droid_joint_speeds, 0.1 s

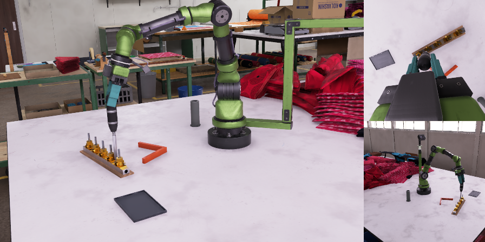R joints -12 22 -64 97 5 65 -26, 352 -303 236, 21 -25 -94, -76 -65 0, 33. Camera 1451 399 540, -89 -36 -29, -37 93 -4

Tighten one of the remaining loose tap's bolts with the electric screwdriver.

[0.00, -0.01, -0.01, -0.03, -0.02, 0.04, 0.00, 1.00]
